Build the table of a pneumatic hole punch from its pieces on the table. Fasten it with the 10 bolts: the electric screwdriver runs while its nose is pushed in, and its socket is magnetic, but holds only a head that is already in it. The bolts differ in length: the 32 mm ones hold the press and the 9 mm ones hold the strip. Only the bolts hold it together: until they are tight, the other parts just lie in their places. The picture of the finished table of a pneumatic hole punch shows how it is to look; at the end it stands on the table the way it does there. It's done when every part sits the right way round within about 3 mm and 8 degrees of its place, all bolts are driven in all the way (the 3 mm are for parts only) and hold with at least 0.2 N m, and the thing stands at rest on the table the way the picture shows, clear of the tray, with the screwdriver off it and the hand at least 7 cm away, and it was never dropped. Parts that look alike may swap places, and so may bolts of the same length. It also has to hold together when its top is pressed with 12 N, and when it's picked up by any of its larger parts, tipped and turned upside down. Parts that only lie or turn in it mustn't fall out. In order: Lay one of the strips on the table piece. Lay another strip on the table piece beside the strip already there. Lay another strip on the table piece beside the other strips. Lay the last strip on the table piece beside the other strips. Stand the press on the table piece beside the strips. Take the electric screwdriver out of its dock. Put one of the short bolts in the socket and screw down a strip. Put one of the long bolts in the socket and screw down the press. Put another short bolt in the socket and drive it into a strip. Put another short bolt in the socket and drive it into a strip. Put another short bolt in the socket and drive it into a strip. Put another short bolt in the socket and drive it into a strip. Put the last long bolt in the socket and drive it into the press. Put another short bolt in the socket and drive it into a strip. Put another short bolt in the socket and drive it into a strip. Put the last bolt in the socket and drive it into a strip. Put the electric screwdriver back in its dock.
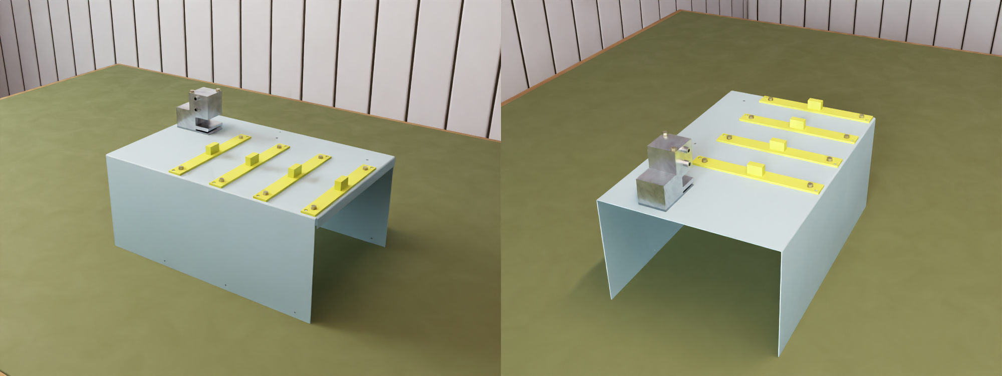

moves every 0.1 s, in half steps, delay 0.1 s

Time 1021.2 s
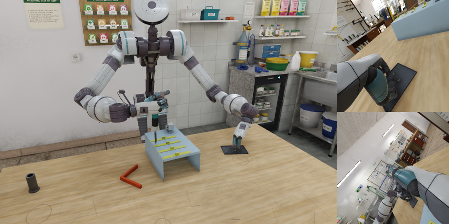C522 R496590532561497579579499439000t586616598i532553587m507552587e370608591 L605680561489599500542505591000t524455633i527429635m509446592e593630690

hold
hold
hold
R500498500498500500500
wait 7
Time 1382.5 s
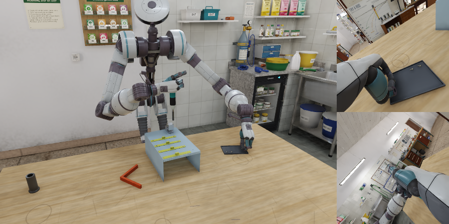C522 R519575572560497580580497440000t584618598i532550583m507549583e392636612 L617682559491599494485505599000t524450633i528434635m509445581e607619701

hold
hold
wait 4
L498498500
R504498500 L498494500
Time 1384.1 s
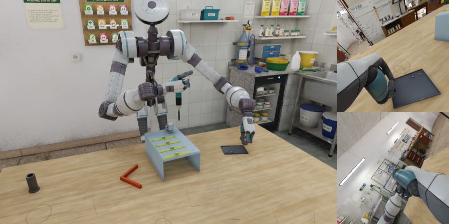C522 R528574570560496580580497440000t584618598i532550583m507549583e399636609 L615670559483598493485504599000t524450633i528434635m509445581e609616701

R540496494 L472460492502500536500
R541496492 L465468490500500538500
R541494492 L457474489500500540500
R542496494 L451476489502498540500
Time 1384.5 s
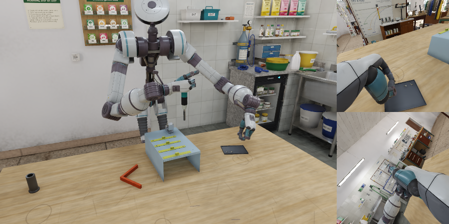C522 R536574569560497580580497440000t584618598i532550583m507549583e405635606 L608662557460591494484500599000t524450633i528434635m509445581e609615699

R542494494 L449478487502498540500
R541492492 L451478485502500540500
R541494492 L453480487500500540500
R541494492 L451480489500498540500
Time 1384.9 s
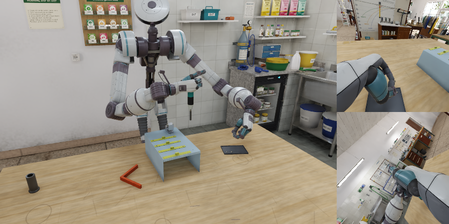C522 R545573567560497580580497440000t584618598i532550583m507549583e413633603 L597657554436577494484494599000t524450633i528434635m509445581e606619695

R543494492 L446482491502498540500
R540494494 L447480489502500540500
R538496494 L447482489500500540500
R538496494 L447482489500498540500
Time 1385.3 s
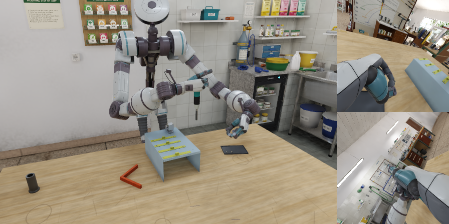C522 R553572566560497580580497440000t584618598i532550583m507549583e420632601 L586652552418557494486490598000t524450633i528434635m509445581e600624691

R541496492 L445482489502498540500
R543492492e523480477 L445480489502500540500
R542494494e510472469 L445484487500500540500
R541498492e506470468 L447486487500500540500
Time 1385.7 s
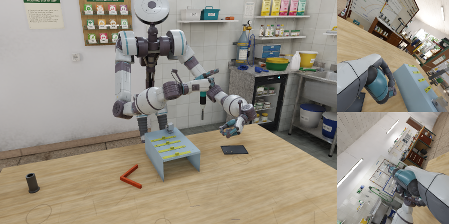C522 R562571564560497580580497440000t584618598i532550583m507549583e426629599 L574647550405532494489485598000t524450633i528434635m509445581e592630688

R539498490e510472471 L447484487500498538500
R537498492496502502500e506472470 L451482487502498536500
R532504494e504476474 L455488489502500532500
R526508496 L466488492500500526500
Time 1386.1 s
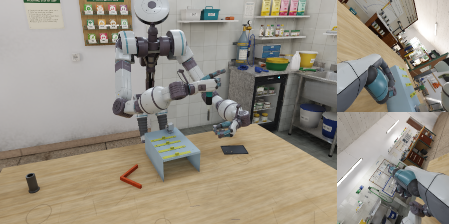C522 R570572563561497580579496439000t584618598i532550583m507549583e428624593 L564643547400507493492482598000t524450633i528434635m509445581e583636686

R518514497 L476492495499500518500
R510516499 L486496497499498512500
R506514498 L492496498
R502510500 L494498500500500502500
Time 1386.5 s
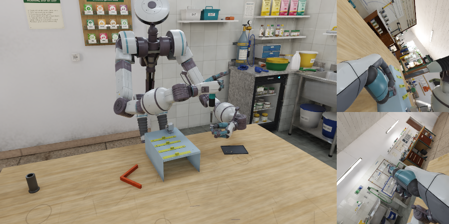C522 R573574562561498579579496439000t584618598i532550583m507549583e430623592 L560641546400495492494482598000t524450633i528434635m509445581e578639684

R500506502
Re494496498
hold
hold
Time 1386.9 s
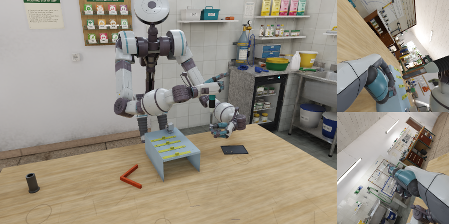C522 R573576562561498579579496439000t584618598i532550583m507549583e431624593 L559641546400495493494482598000t524450633i528434635m509445581e577639684

hold
hold
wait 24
Li500502500
Lt501496498
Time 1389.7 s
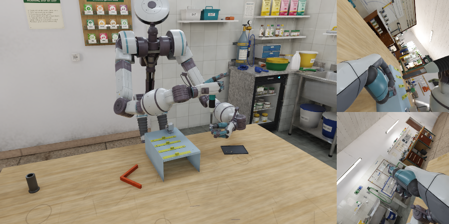C522 R573576562561498579579496439000t584618598i532550583m507549583e430623592 L559641546400495493494482598000t524450633i528434635m509445581e577639684

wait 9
R500500500
R500502500
R498512500
R496520502
